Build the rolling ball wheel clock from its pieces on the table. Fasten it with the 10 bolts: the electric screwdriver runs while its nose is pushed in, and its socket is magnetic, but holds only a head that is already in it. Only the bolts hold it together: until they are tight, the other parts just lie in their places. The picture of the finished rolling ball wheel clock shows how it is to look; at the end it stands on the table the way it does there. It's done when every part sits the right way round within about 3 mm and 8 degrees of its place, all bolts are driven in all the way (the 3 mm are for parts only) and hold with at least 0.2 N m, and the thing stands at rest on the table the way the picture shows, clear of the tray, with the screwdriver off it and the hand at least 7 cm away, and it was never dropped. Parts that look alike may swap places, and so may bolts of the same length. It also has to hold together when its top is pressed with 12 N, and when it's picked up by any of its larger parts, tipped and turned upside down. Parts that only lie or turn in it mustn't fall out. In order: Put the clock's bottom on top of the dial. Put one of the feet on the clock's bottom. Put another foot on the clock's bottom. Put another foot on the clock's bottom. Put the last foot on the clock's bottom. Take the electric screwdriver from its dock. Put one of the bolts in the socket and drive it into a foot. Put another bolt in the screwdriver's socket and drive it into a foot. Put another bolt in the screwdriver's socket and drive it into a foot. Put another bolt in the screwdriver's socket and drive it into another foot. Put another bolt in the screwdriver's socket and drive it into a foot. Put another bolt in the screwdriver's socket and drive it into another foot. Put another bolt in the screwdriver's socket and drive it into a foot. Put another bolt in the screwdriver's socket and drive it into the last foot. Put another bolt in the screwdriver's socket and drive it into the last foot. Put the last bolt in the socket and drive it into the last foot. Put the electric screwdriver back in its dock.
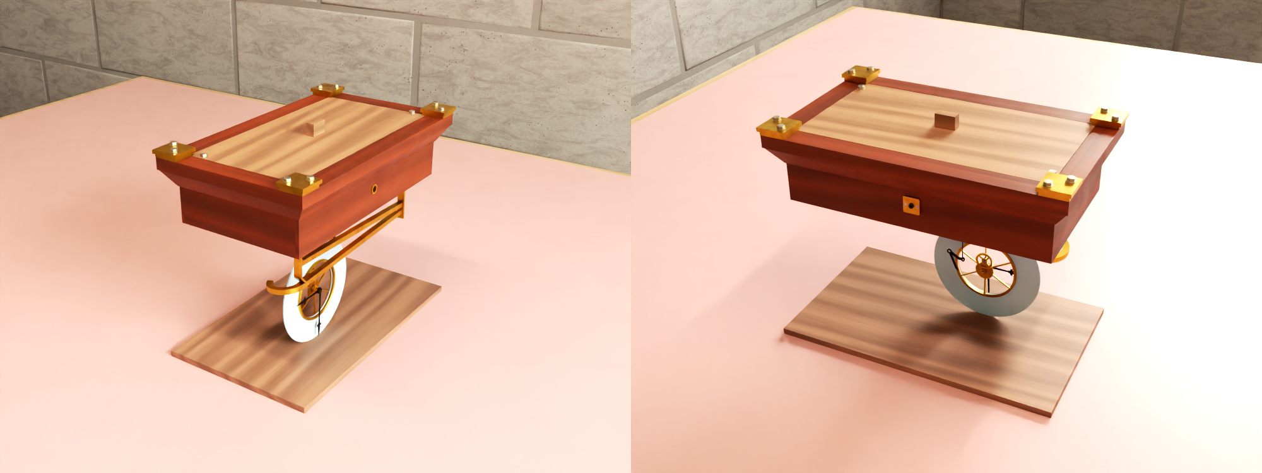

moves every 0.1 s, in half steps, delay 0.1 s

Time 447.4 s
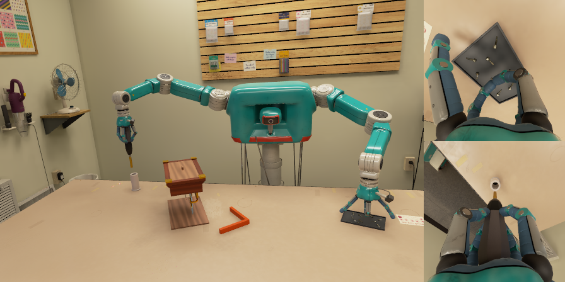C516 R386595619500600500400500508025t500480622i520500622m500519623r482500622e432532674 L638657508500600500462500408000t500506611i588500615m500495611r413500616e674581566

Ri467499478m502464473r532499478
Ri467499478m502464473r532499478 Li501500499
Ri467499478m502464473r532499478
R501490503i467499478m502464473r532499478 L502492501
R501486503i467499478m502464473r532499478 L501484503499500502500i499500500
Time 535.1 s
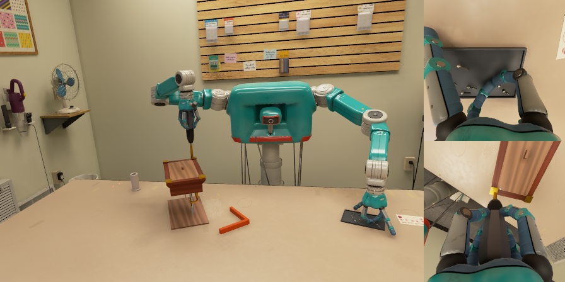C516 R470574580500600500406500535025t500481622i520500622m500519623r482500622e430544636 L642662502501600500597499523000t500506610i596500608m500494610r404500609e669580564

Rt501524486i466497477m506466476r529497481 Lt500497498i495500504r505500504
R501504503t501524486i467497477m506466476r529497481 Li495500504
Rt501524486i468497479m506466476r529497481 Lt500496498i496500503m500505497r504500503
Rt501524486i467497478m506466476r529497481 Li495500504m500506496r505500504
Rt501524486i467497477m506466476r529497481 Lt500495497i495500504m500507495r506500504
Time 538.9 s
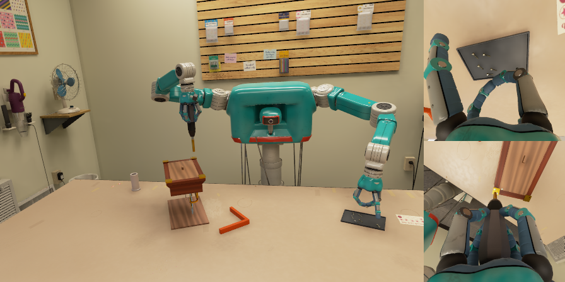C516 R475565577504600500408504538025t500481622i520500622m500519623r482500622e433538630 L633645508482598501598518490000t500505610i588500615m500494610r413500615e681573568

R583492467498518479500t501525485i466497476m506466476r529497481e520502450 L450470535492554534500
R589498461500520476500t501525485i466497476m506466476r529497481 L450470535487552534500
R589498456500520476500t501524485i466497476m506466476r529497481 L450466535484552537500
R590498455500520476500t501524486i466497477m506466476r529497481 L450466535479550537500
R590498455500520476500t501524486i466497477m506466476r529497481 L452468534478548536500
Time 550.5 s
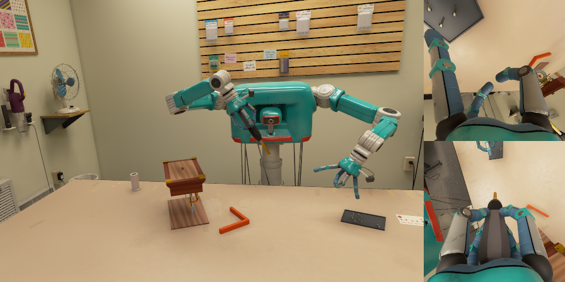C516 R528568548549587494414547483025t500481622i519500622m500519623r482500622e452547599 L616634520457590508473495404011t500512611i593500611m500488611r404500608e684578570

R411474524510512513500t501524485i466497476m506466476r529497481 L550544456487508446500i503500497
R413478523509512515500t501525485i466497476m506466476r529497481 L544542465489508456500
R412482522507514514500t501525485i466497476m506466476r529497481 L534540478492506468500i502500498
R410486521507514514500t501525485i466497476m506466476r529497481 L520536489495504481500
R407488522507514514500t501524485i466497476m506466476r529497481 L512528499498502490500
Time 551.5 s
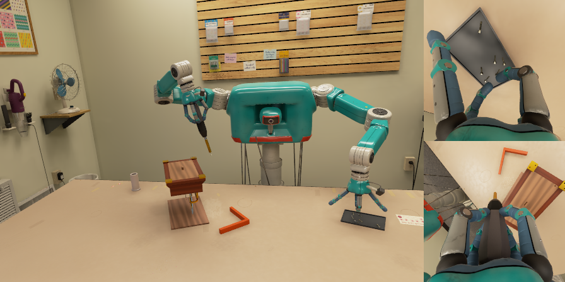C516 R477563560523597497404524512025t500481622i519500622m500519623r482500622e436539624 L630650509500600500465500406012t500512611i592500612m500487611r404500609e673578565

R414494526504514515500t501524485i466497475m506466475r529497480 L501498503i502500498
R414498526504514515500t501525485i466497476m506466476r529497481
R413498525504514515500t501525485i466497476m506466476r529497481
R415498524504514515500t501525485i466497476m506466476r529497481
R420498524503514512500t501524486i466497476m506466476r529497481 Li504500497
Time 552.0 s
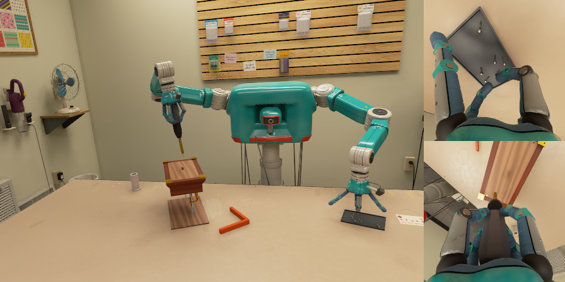C516 R452564567509600499404509526025t500481622i519500622m500519623r482500622e432538633 L630651509500600500465500406012t500512611i590500614m500487611r404500609e673578565

R428500520501512512500t501524486i466497476m506466476r529497481
R443504516502508510500t501524485i466497475m506466475r529497480
R462508512501506507500t501525485i466497476m506466476r529497481 Li503500497
R482508505t501525485i466497476m506466476r529497481 Li503500497
R495504502t501524486i466497476m506466476r529497481 Li503500497
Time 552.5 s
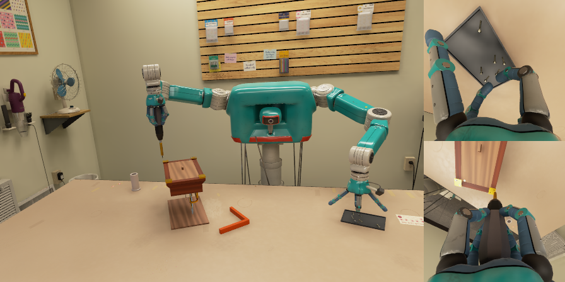C516 R436567570501600500406501535025t500481622i519500622m500519623r482500622e431538638 L630651509500600500465500406012t500512611i593500611m500487611r404500609e673578565

R499500502t501524486i466497476m506466476r529497481 Li502500498
Rt501524486i466497476m506466476r529497481
Rt501525485i466497476m506466476r529497481
R501492503t501525485i466497476m506466476r529497481 Li502500498
Rt501524485i466497475m506466475r529497480 Li502500498
Rt501524486i466497476m506466476r529497481 Li502500498
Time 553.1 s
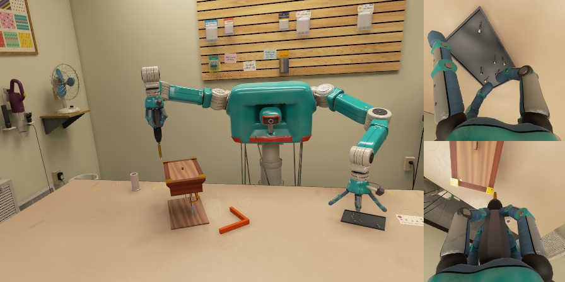C516 R435568570501600500406501535025t500481622i519500622m500519623r482500622e431538638 L630651509500600500465500406012t500512611i591500613m500487611r404500609e673578565

Rt501524486i466497476m506466476r529497481
Rt501525485i466497476m506466476r529497481
Rt501525485i466497476m506466476r529497481 Li504500497
Rt501524485i466497475m506466475r529497480
Rt501524486i466497476m506466476r529497481
Rt501524486i466497476m506466476r529497481 Li503500497
Rt501525485i466497476m506466476r529497481 Li503500497
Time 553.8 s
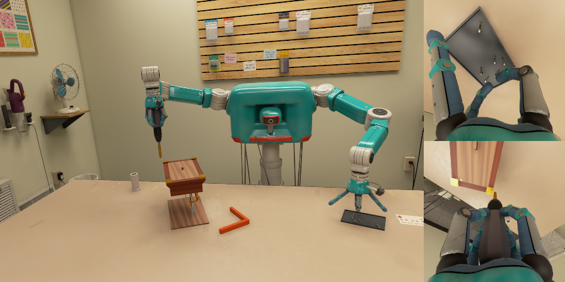C516 R435568570501600500406501535025t500481622i519500622m500519623r482500622e431538638 L630651509500600500465500406012t500512611i593500611m500487611r404500609e673578565

Rt501525485i466497476m506466476r529497481 Li503500497
Rt501524485i466497475m506466475r529497480 Li502500498
Rt501524486i466497476m506466476r529497481
Rt501524486i466497476m506466476r529497481
Rt501525485i466497476m506466476r529497481 Li502500498
Rt501525485i466497476m506466476r529497481 Li502500498
R504494502t501524485i466497475m506466475r529497480 Li502500498
R510494498502500501500t501524486i466497476m506466476r529497481
R514496498t501524486i466497476m506466476r529497481
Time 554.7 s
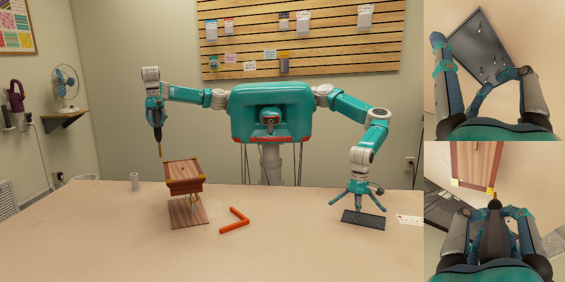C516 R436568570500600501406500535025t500481622i519500622m500519623r482500622e431538638 L630651509500600500465500406012t500512611i590500614m500487611r404500609e673578565

R514500498503500499500t501525485i466497476m506466476r529497481 Li504500497
R511502500t501525485i466497476m506466476r529497481
R506502501t501524485i466497475m506466475r529497480
R502500501t501524486i466497476m506466476r529497481 Li503500497
Rt501524486i466497476m506466476r529497481 Li503500497
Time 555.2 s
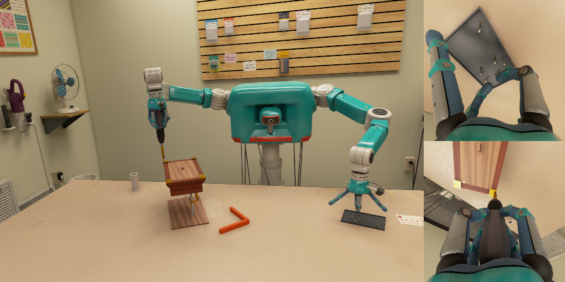C516 R438570569501600502406500535025t500481622i519500622m500519623r482500622e431539636 L630651509500600500465500406012t500512611i593500611m500487611r404500609e673578565

R501494503t501525485i466497476m506466476r529497481 Li503500497
Rt501525485i466497476m506466476r529497481 Li502500498
Rt501524485i466497475m506466475r529497480
Rt501524486i466497476m506466476r529497481
Rt501524486i466497476m506466476r529497481 Li504500496
Rt501525485i466497476m506466476r529497481
Rt501525485i466497476m506466476r529497481
Rt501524485i466497475m506466475r529497480
R501494503t501524486i466497476m506466476r529497481
R501496503t501524486i466497476m506466476r529497481
R503498503t501525485i466497476m506466476r529497481
R503498503t501525485i466497476m506466476r529497481
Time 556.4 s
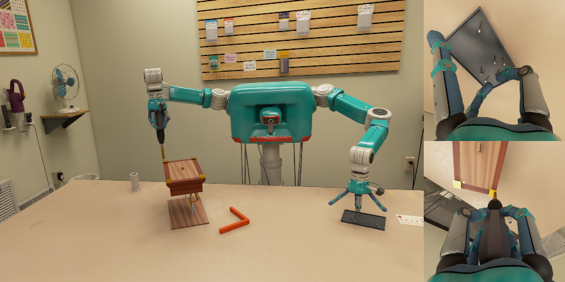C516 R438570569501600502406500535025t500481622i519500622m500519623r482500622e431539637 L630651509500600500465500406012t500512611i592500612m500487611r404500609e673578565

Rt501524485i466497476m506466476r529497481
Rt501524485i466497476m506466475r529497480
Rt501524485i466497476m506466475r529497480
Rt501524485i466497476m506466476r529497481
Rt501524486i466497477m506466476r529497481
Rt501524486i466497477m506466476r529497481
Rt501524485i466497476m506466475r529497480
Rt501524486i466497477m506466476r529497481
Rt501524486i466497477m506466476r529497481
Rt501524486i466497477m506466476r529497481
Rt501524486i466497477m506466476r529497481
Rt501524485i466497477m506466476r529497481
Rt501524485i466497477m506466476r529497481
Rt501524486i466497477m506466476r529497481e498514495
Rt501524486i466497477m506466476r529497481
Rt501524486i466497477m506466476r529497481
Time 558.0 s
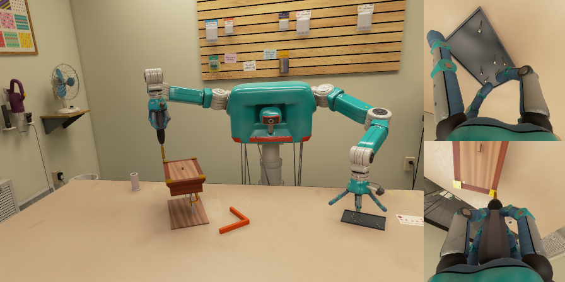C516 R439570569501600502406500535025t500481622i519500622m500519623r482500622e431541636 L630650509500600500465500406012t500512611i592500612m500487611r404500609e673578565

Rt501524486i466497477m506466476r529497481
Rt501524485i466497477m506466476r529497481
Rt501524485i467497477m506466476r529497481
Rt501524485i466497477m506466476r529497481
Rt501524486i466497477m506466476r529497481
Rt501524486i466497477m506466476r529497481
Rt501524486i466497477m506466476r529497481
R503496499t501524485i466497477m506466476r529497481
R505496498t501524485i466497477m506466476r529497481
R505496498t501525485i466497477m506466476r529497481
R504494502t501525485i466497477m506466476r529497481
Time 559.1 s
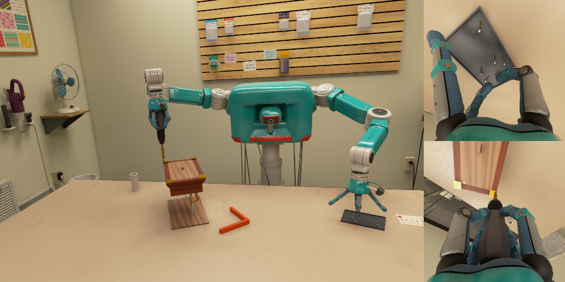C516 R439570569501600502406500535025t500481622i519500622m500519623r482500622e431541635 L630651509500600500465500406012t500512611i592500612m500487611r404500609e673578565

R497494507t501525485i466497476m506466476r529497481
R493494510t501524486i466497476m506466476r529497481
R496494509t501524486i466497476m506466476r529497481
Rt501524486i466497477m506466476r529497481
R502494501t501524486i466497477m506466476r529497481
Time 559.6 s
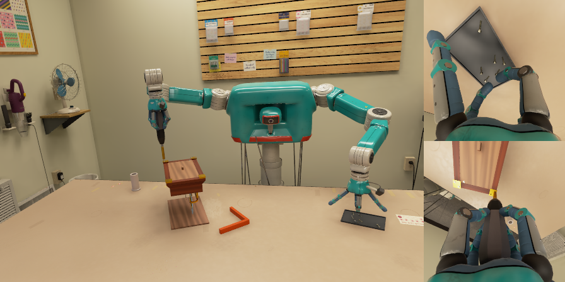C516 R438570570501600502406500535025t500481622i519500622m500519623r482500622e430541637 L630651509500600500465500406012t500512611i592500612m500487611r404500609e673578565

R502496496t501524485i466497476m506466475r529497480
Rt501524485i466497476m506466476r529497481
R502496501t501524485i466497476m506466476r529497481
Rt501524485i466497476m506466476r529497481
Rt501524485i466497476m506466476r529497481
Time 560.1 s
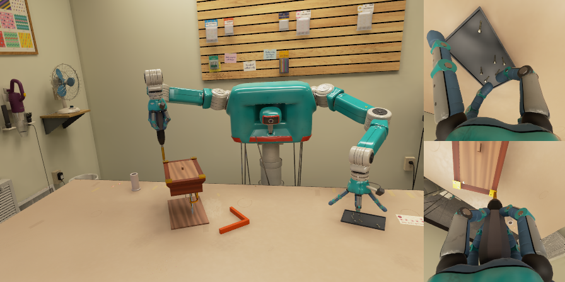C516 R439571569501600502406500535025t500481622i519500622m500519623r482500622e431541636 L630651509500600500465500406012t500512611i592500612m500487611r404500609e673578565

Rt501524485i466497476m506466475r529497480
Rt501524485i466497476m506466475r529497480
Rt501524485i466497476m506466475r529497480e500514496
Rt501524485i466497476m506466475r529497480
Rt501524485i466497476m506466475r529497480
Rt501524485i466497476m506466475r529497480
Rt501524486i466497476m506466476r529497481
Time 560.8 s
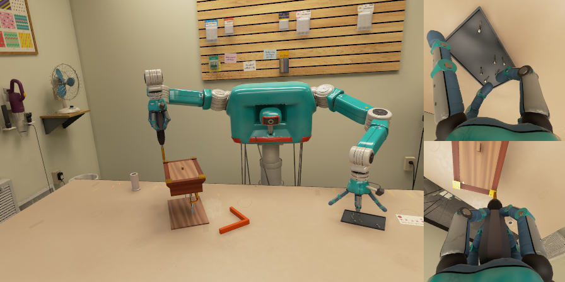C516 R438571569501600502406500535025t500481622i519500622m500519623r482500622e431543635 L630650509500600500465500406012t500512611i592500612m500487611r404500609e673579565

Rt501524485i466497476m506466475r529497480
Rt501524485i466497476m506466475r529497480
Rt501524485i466497476m506466475r529497480
Rt501524485i466497476m506466475r529497480
Rt501524485i466497476m506466475r529497480
Rt501524485i466497476m506466475r529497480
R502496501t501524485i466497476m506466475r529497480
Rt501524485i466497476m506466475r529497480
R501498503t501524485i466497476m506466476r529497480
R501498503t501524485i466497476m506466476r529497480
R501498503t501524485i466497476m506466475r529497480
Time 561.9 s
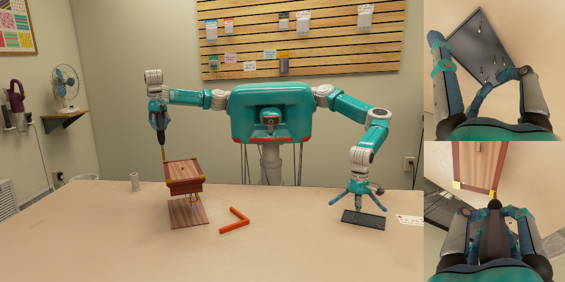C516 R439572569501600502406500535025t500481622i519500622m500519623r482500622e430543636 L630651509500600500465500406012t500512611i592500612m500487611r404500609e673579565

Rt501524485i466497476m506466475r529497480
R501498503t501524485i466497476m506466475r529497480
Rt501524485i466497476m506466475r529497480
R501498503t501524485i466497476m506466475r529497480
Rt501524485i466497476m506466475r529497480
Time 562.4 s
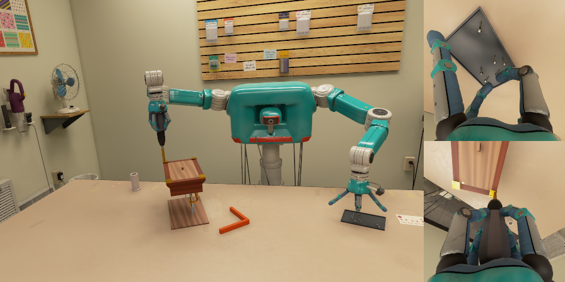C516 R439572569501600502406500535025t500481622i519500622m500519623r482500622e430543636 L630651509500600500465500406012t500512611i592500612m500487611r404500609e673579565

Rt501524486i466497477m506466476r529497481
Rt501524486i466497477m506466476r529497481
Rt501524486i466497477m506466476r529497481
Rt501524486i466497477m506466476r529497481
Rt501524486i466497477m506466476r529497481
Rt501524486i466497477m506466476r529497481
Rt501524486i466497477m506466476r529497481e499512497
Rt501524486i466497477m506466476r529497481
Rt501524485i466497476m506466475r529497480
Rt501524486i466497477m506466476r529497481
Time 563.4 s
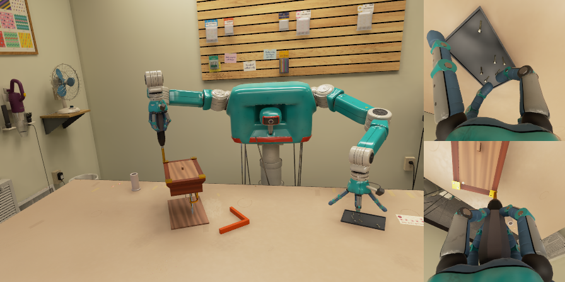C516 R439572569501600502406500535025t500481622i519500622m500519623r482500622e430545635 L630651509500600500465500406012t500512611i592500612m500487611r404500609e673579565

Rt501524486i467497477m505466476r529497481
Rt501524486i467497477m505466476r529497481
Rt501524486i466497477m505466476r529497481
Rt501524485i466497476m505466475r529497480
Rt501524485i466497476m505466475r529497480
Rt501524486i467497477m505466476r529497481
R501500503t501524486i467497477m505466476r529497481
R501502503t501524486i466497477m505466476r529497481
Rt501524486i466497477m505466476r529497481
R500502500t501524486i467497477m505466476r529497481
Rt501524486i467497477m505466476r529497481
R499500502t501524485i466497476m505466475r529497480
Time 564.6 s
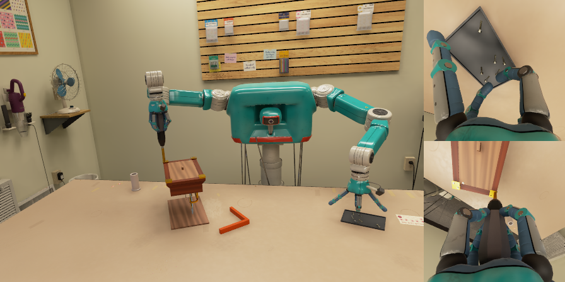C516 R439573569501600502406500535025t500481622i519500622m500519623r482500622e430545635 L630651509500600500465500406012t500512611i592500612m500487611r404500609e673579565

Rt501524485i466497476m505466475r529497480
Rt501524486i466497477m505466476r529497481
Rt501524486i467497477m505466476r529497481
R499502502t501524486i467497477m505466476r529497481
Rt501524486i466497477m505466476r529497481
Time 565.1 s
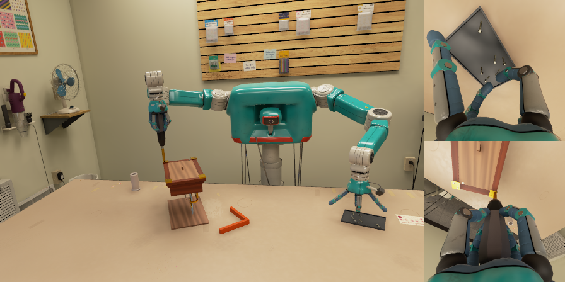C516 R439572569501600502406500535025t500481622i519500622m500519623r482500622e430545635 L630651509500600500465500406012t500512611i592500612m500487611r404500609e673579565

Rt501524486i466497477m505466476r529497481
R501502503t501524486i466497477m505466476r529497481
R501504503t501524486i467497477m505466476r529497481
Rt501524486i467497477m505466476r529497481
R500502500t501524486i467497477m505466476r529497481
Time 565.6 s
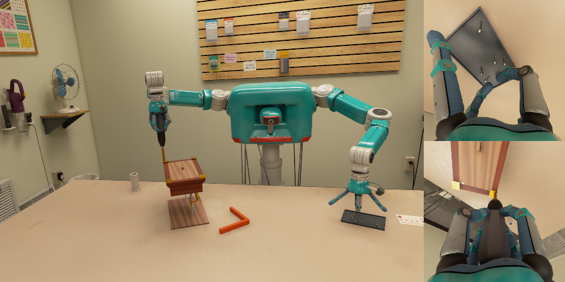C516 R439573569501600502406500535025t500481622i519500622m500519623r482500622e430545636 L630651509500600500465500406012t500512611i592500612m500487611r404500609e673579565

Rt501524486i467497477m505466476r529497481
Rt501524486i466497477m505466476r529497481
R499504502t501524485i466497476m505466475r529497480
Rt501524486i466497477m505466476r529497481
Rt501524486i467497477m505466476r529497481
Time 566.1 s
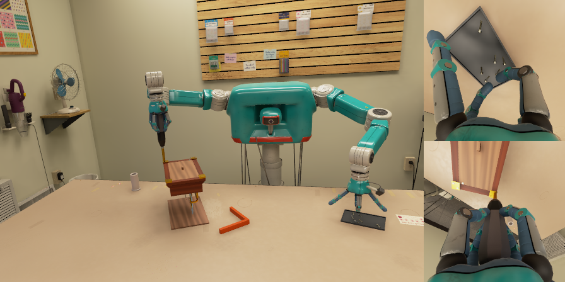C516 R439573569501600502406500535025t500481622i519500622m500519623r482500622e430545636 L630651509500600500465500406012t500512611i592500612m500487611r404500609e673579565

Rt501524486i467497477m505466476r529497481
Rt501524486i467497477m505466476r529497481
Rt501524486i466497477m505466476r529497481
R499504502t501524486i466497477m505466476r529497481
Rt501524486i467497477m505466476r529497481
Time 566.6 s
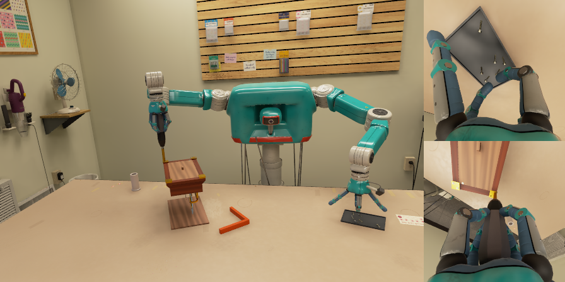C516 R439573569501600502406500535025t500481622i519500622m500519623r482500622e430545636 L630651509500600500465500406012t500512611i592500612m500487611r404500609e673579565

Rt501524486i467497477m505466476r529497481
Rt501524486i467497477m505466476r529497481
Rt501524486i466497477m505466476r529497481
Rt501524486i466497477m505466476r529497481
Rt501524486i467497477m505466476r529497481
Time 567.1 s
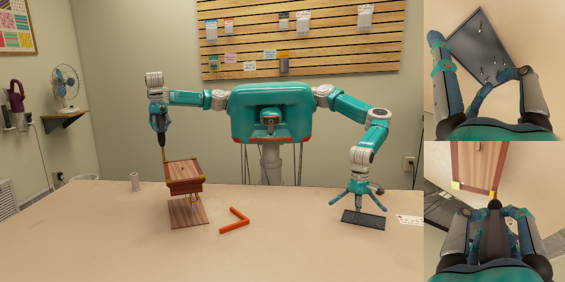C516 R439573569501600502406500535025t500481622i519500622m500519623r482500622e430545636 L630651509500600500465500406012t500512611i592500612m500487611r404500609e673579565

Rt501524486i467497477m505466476r529497481 L500498500
R500504500t501524486i467497477m505466476r529497481 L502506495498506499500
Rt501524486i466497477m505466476r529497481 L506516487498512499500
Rt501524486i466497477m505466476r529497481 L508524482500518500500
Rt501524486i467497477m505466476r529497481 L510528483500522500500
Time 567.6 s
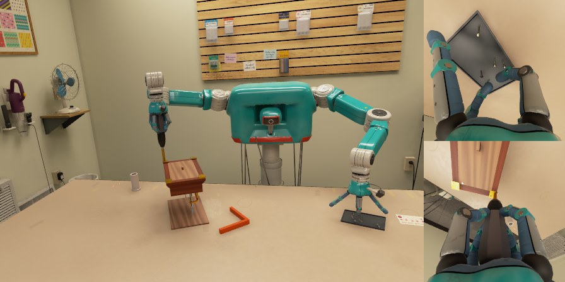C516 R439574569501600502406500535025t500481622i519500622m500519623r482500622e430545636 L631653507500600499459499409012t500512611i592500612m500487611r404500609e671580564

R499502502t501524486i467497477m505466476r529497481 L506528487500516500500
Rt501524486i466497477m505466476r529497481 L503524493500510500500
Rt501524486i466497477m505466476r529497481 L499516497
R499504502t501524486i467497477m505466476r529497481 L500510500
Rt501524486i467497477m505466476r529497481 L499508502
